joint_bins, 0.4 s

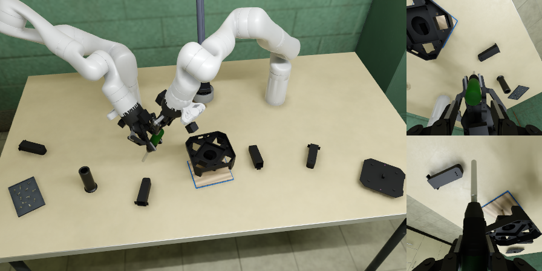R joints -63 51 -95 125 57 37 176, 454 -221 211, 33 47 -82, -82 57 0, 31. L joints 43 52 18 30 -40 99 -83, 483 -181 317, -24 -35 -90, 72 -69 8, 50. Camera 1292 -143 1121, -68 7 -73, 12 99 -1

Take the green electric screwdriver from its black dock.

128 128 128 128 128 128 128 63 129 128 128 133 128 124 130 150
